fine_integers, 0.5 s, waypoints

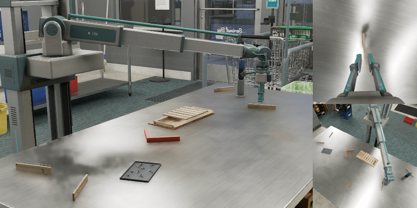R 841 605 55, 0 0 -100, -26 97 0, 17. Base. Camera 1687 -1411 578, -58 78 -25, 81 59 -1
84122,60547,5479,-4121,31144,-62,1742,0,0,0

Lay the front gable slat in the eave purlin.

84560,61157,2840,-4125,31138,-59,1740,0,0,0
